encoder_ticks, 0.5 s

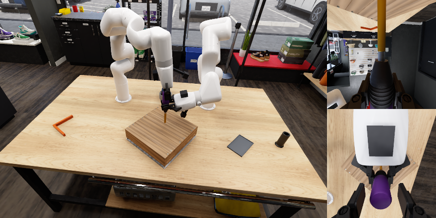R joints 55 7 -15 91 8 79 -60, 438 41 342, -2 12 -99, 98 17 0, 60. L joints -44 -18 55 146 105 78 47, 438 37 267, 17 -96 -21, 99 17 -1, 36. Camera 1147 87 807, -78 -7 -63, -11 99 3
2677,2129,1881,3081,2137,2944,1360,60,1552,1847,2669,3714,3242,2933,2585,36

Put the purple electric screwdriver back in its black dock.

2666,2043,1870,3140,2093,2964,1494,60,1493,1858,2642,3675,3089,2993,2550,0
